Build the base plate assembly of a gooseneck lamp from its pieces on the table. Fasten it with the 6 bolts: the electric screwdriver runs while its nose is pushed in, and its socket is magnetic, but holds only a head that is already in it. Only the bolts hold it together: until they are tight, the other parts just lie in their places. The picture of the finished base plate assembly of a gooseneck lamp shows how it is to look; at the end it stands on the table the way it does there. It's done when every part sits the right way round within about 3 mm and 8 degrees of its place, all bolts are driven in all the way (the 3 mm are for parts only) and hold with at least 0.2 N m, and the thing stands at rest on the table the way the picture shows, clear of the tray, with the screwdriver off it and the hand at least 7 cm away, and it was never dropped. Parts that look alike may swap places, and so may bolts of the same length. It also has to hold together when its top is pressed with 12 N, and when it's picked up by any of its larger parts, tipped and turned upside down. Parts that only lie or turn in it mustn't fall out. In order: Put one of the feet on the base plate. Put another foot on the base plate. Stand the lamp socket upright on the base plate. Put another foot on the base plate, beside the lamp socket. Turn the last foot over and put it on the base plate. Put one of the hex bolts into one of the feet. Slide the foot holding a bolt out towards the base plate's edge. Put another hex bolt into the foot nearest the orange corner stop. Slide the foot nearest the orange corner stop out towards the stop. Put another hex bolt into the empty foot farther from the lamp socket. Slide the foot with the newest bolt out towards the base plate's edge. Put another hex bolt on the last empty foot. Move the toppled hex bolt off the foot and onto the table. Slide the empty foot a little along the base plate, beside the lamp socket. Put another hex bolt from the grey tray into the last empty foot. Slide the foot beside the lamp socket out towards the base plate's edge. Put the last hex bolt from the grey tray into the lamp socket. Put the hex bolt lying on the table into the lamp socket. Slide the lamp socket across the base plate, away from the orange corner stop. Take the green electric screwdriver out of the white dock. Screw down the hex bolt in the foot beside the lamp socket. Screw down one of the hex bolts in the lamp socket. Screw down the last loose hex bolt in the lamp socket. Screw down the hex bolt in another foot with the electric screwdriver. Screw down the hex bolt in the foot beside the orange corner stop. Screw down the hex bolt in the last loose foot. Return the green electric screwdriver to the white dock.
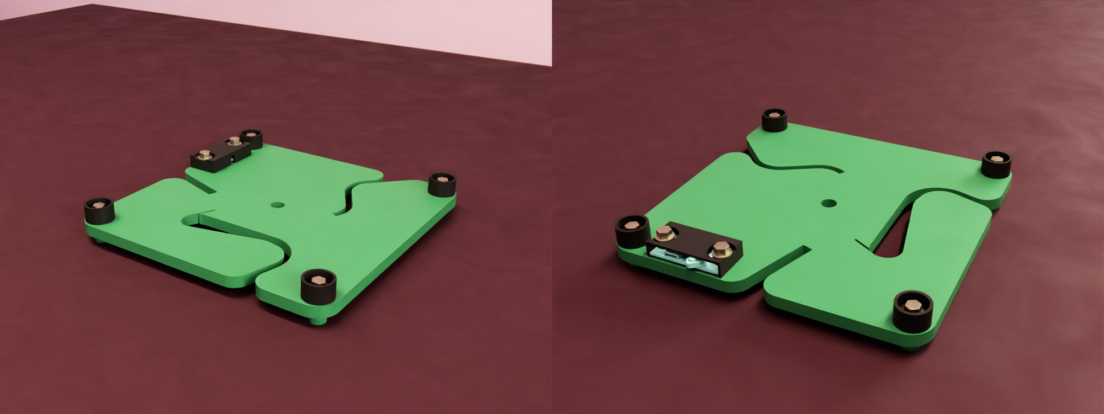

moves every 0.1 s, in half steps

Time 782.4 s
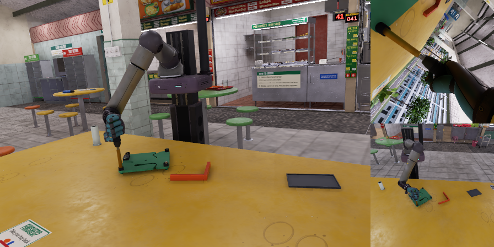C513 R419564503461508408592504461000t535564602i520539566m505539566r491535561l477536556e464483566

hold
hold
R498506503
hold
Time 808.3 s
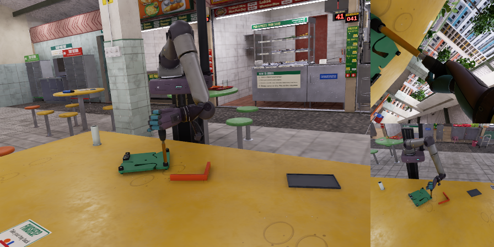C513 R456561527408506539461504408000t535564602i520539566m506539566r490535560l476536555e495475569

R498500503
R498500503
R499502504
hold
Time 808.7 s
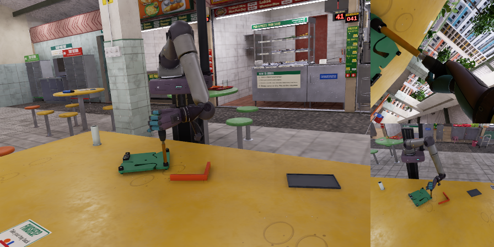C513 R456562527408506539461504408000t535564602i520539566m506539566r490535560l476536555e495476569

R499502504
hold
R498502503i501506492
hold
R498504503l502506495
hold
R499506504m499507492
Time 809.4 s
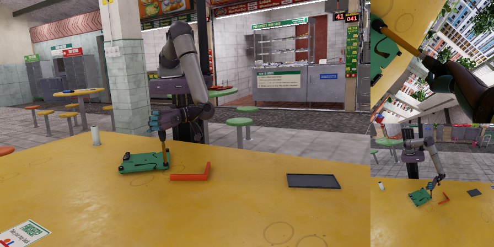C513 R455563528408507539461504408000t535564602i520539566m506539566r490535560l477536556e495476569

hold
hold
R501504503
hold
Rm500507492
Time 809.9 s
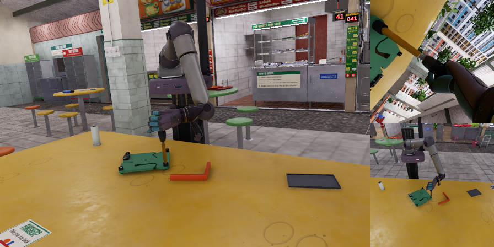C513 R455563528408507539461504408000t535564602i520539566m505539566r490535560l477536556e495476569

R501504503
hold
hold
hold
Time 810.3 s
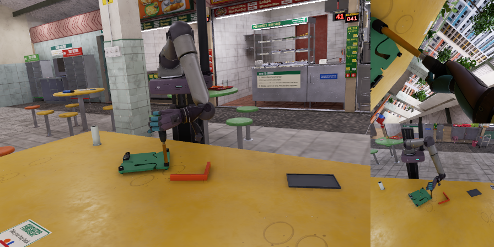C513 R456563527408508539461503408000t535564602i520539566m505539566r490535561l477536556e495476569

Rl501506495
hold
hold
Rm500507492
